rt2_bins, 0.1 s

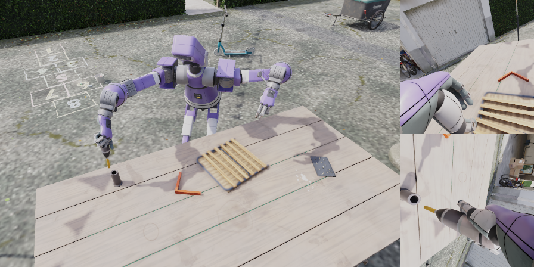R 771 -342 299, 50 -65 -57, 58 74 -34, 0, tips 69 94 79, 22 50 94, 5 42 78, -13 45 56. L 431 390 312, 7 -23 -97, -99 8 -9, 24, tips 15 -27 124, 24 -66 125, 7 -67 125, -10 -40 66. Base. Camera 1505 288 1063, -75 -14 -64, -18 98 -1

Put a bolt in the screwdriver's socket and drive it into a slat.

0 126 129 137 129 128 133 255 128 128 128 128 128 128 128 128 128 128 128 128 128 128 128 128 128 128 192 128 128 128 128 128 128 128 128 128 128 128 128 128 128 128
